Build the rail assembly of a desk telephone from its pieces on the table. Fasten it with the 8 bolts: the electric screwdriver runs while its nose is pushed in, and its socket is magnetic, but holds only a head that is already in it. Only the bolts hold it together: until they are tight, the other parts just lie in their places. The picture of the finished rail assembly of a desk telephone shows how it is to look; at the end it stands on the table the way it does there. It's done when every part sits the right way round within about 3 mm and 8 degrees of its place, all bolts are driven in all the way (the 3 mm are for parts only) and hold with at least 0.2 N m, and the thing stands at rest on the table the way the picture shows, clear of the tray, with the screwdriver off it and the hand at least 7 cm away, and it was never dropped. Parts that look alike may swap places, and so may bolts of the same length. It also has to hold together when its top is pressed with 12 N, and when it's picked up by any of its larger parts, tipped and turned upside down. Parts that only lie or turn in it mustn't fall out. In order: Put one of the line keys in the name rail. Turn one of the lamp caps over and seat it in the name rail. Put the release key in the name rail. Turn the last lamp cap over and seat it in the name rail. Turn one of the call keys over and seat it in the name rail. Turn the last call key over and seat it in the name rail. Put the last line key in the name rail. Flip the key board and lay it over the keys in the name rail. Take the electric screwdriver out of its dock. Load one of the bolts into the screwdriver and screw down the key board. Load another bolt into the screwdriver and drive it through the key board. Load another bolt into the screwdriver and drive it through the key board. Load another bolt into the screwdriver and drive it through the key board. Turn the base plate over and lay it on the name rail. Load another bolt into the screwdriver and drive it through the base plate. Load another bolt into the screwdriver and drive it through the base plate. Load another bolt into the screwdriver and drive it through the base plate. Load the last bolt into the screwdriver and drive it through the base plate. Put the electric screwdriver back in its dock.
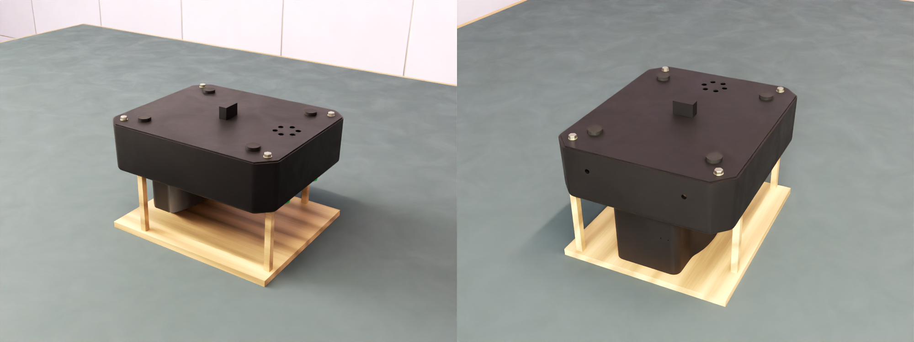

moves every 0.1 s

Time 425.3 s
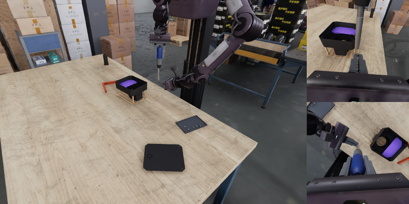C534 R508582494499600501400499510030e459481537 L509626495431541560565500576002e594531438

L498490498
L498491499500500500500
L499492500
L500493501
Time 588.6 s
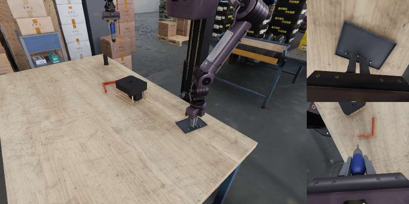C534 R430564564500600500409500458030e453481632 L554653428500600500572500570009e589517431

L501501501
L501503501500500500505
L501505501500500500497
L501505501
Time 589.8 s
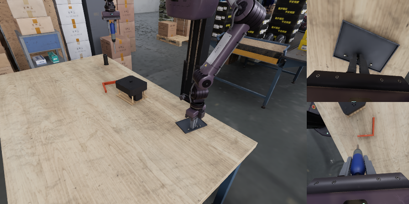C534 R430564564500600500409500458030e453481632 L555656428500600500572500570007e588519431

L499500503
L497499504
L496499504
L497499503500500500504
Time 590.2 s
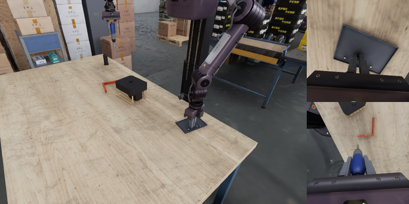C534 R430564564500600500409500458030e453481632 L553656429500600500572500570007e588519431

hold
L502499500
L505499497
L507499496
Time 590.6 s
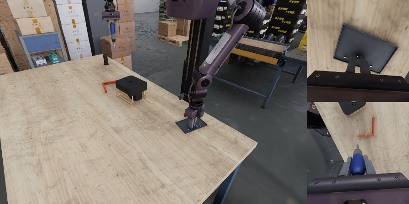C534 R430564564500600500409500458030e453481632 L554656429500600500572500570011e588519431

L506500496
L504500497
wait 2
L501499500
hold
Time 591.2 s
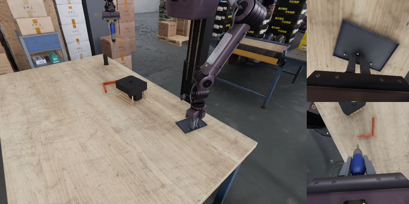C534 R430564564500600500409500458030e453481632 L555656427500600500572500570011e589518431

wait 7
L500500500
L500501500
hold
hold
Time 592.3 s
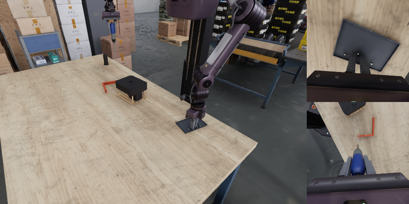C534 R430564564500600500409500458030e453481632 L555656427500600500572500570011e588519431

L501500500500500500497
hold
hold
hold
L500500501499500500497
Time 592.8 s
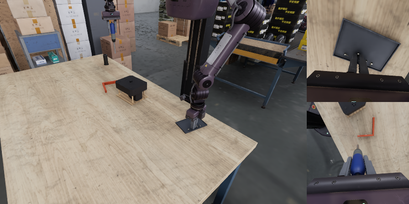C534 R430564564500600500409500458030e453481632 L555656427500600500572500570003e588519431

hold
L501500501500500500500
hold
hold
L501500500500500500508
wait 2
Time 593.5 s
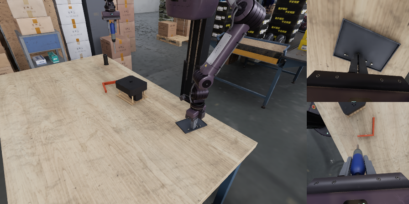C534 R430564564500600500409500458030e453481632 L555656427500600500572500570002e588519431

hold
hold
hold
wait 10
R502499499 L501499501
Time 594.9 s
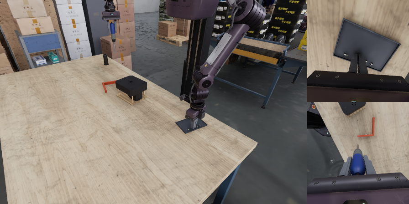C534 R430564564500600500409500458030e453481632 L555656427500600500572500570002e588519431

R505499497 L501496501
R511499493500499500500 L500491501501500501500
R519501485500498500500 L498485504502500502500
R526503478500497500500 L494482510503500504500
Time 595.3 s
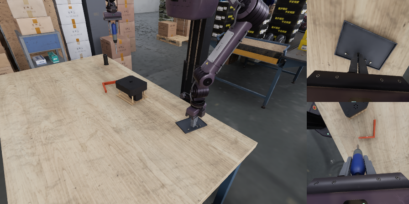C534 R435565560500600501410500457030e451480629 L554652428499600501572500570002e591516430

R531503473500497500500 L489482519506499506500
R535504469500497500500e486486467 L483482528509499510500
R539505466500496500500 L476485538512499514500
R540504466500496500500 L471487544514498516500
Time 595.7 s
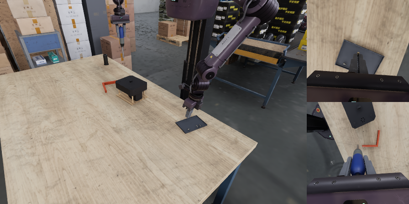C534 R450567546499600501412500452030e445475615 L546645440484598514570502571002e598513430

R538504468499497500500 L469487548516498517500
R538505468499497500500e490491452 L468486550516498517500
R539504468499496500500 L468484551516498517500
R540504467500496500500 L468484550516499517500
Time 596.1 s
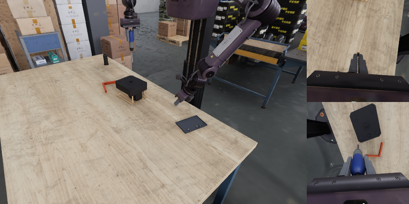C534 R467570531499600500415499447030e441471593 L532639461460585535568502574002e600515432

R539505468500497499500e502499445 L470485550516499517500
R538505469499497499500 L471486548516498517500
R538505467499496500500 L473486546515499516500
R538505466500496500500 L475486543514499515500
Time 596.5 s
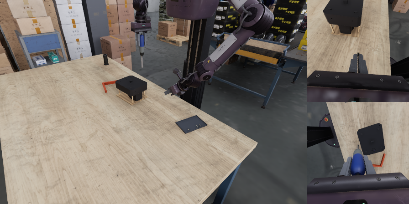C534 R484573516499600501418500443030e443472569 L518633482440561552566501575002e598524435

R537504468500496500500e518505449 L478487537512499513500
R536504470499497500500 L483490529509499510500
R536504471499497500500 L489493518506499506500
R533505475500497500500 L495496510503500503500
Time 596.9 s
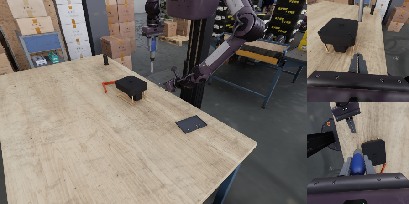C534 R500575502499600501421499439030e452475547 L510628495431543559565500576002e595532439

R525507481500497500500e519506473 L498498504
R517509487
R509510493 L500500502500500500500
R503509498
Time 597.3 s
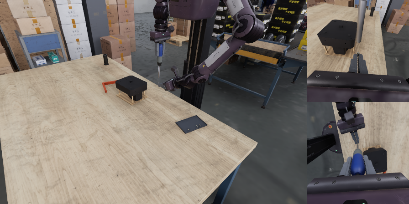C534 R509580494499600501423500437030e459478538 L510628495431542559565500576002e595532439

R501506501
R501503502 L500499501
hold
hold
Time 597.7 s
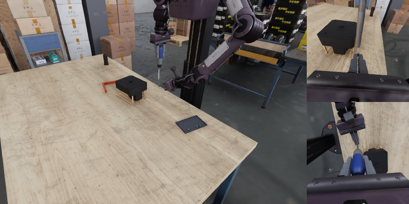C534 R509582494499600501423500437030e460480537 L510628495431542559565500576002e595532439

R500499501
hold
hold
L500500502500500500490
hold
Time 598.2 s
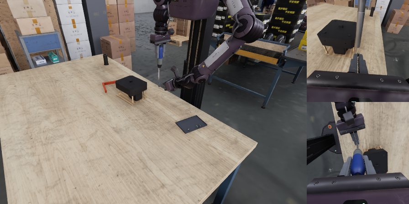C534 R509582494499600501423500437030e460480537 L510628495431542559565500576002e595532439

L500499501
hold
hold
hold
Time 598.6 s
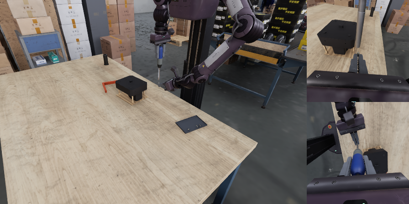C534 R509582494499600501423500437030e460480537 L510628495431542559565500576002e595532439

hold
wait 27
L500498501
L500495500
L500492499
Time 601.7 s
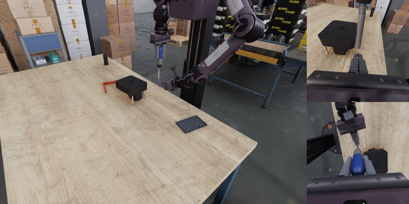C534 R509582494499600501423500437030e460480537 L510627495431542559565500576002e595532438

L500490499500500501500
L500489500
L499490500
L500492500
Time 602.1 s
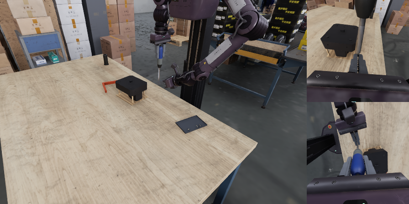C534 R509582494499600501423500437030e460480537 L510623494431541559565500576002e597529437

L500495500
L501497501
L501498501
L501498500
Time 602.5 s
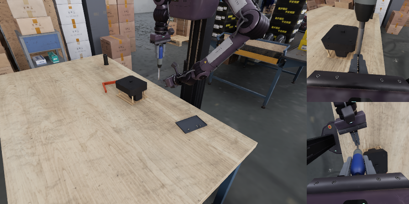C534 R509582494499600500423499437030e460480537 L510622494431541559565500576002e598528437

L501498500500500501500
L501499500502500503500
L500499501506500507500
L499499502508500509500
